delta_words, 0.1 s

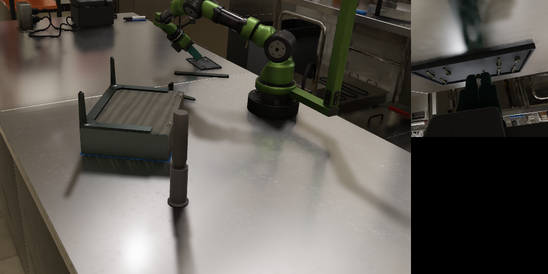R -4 568 1895, 65 70 30, -42 0 91, 6. Camera 604, 2 44 90, 100 -5 0

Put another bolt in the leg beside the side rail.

R right 1 up 20 near 20 tipnear 3 ccw 1 tipleft 4 close 6
